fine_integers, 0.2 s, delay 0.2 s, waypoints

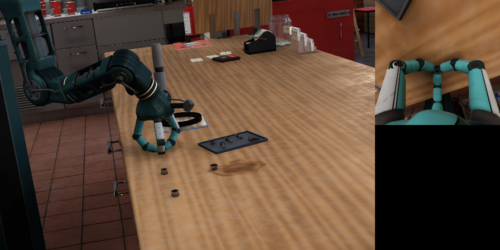R 417 8 758, 0 0 -100, -50 -87 0, 13, tips 0 -15 136, 13 7 136, -12 7 136. Base. Camera 995 -1219 1194, -36 89 -27, 93 35 -11
41661,822,75772,30325,-8109,67,1301,0,-1538,13610,1296,748,13624,-1218,703,13612,0,0,0

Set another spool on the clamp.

41722,832,75749,30327,-8110,63,865,0,-1392,13477,1016,560,13392,-937,514,13379,0,-1,1
